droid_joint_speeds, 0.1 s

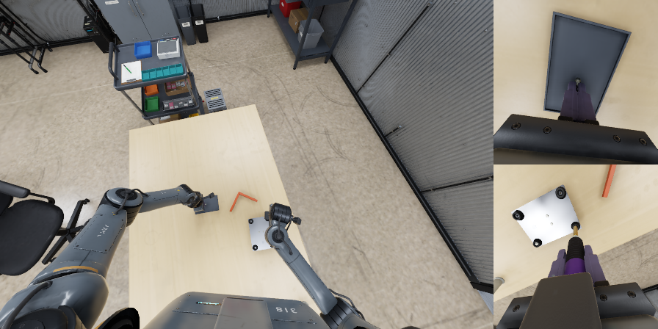R joints -14 10 -39 106 52 -88 -102, 276 -115 213, 1 1 -100, 100 -1 1, 29. L joints 45 28 -121 57 -26 -10 -129, 334 285 16, 0 0 -100, -96 -27 0, 3. Torso joints 708. Base. Camera 216 4 1055, 36 2 -93, 7 -100 0

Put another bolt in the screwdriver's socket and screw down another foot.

[0.13, 0.12, -0.20, -0.03, 0.06, -0.11, 0.16, 1.00, 0.00, 0.00, 0.00, -0.01, 0.00, 0.00, 0.00, 1.00, 0.001, 0.000, 0.000, 0.00]
